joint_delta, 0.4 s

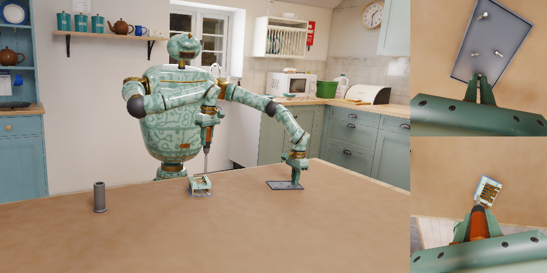R joints 92 20 -75 100 133 -131 107, 464 -53 211, -3 -1 -100, 33 -94 0, 29. L joints 82 40 -92 60 109 -85 126, 595 351 15, 0 0 -100, -99 17 0, 8. Torso joints 276. Base. Camera 1618 -724 549, -84 49 -23, 49 87 4

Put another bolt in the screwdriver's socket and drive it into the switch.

R502499500499501499500490 L499498500496501500498496
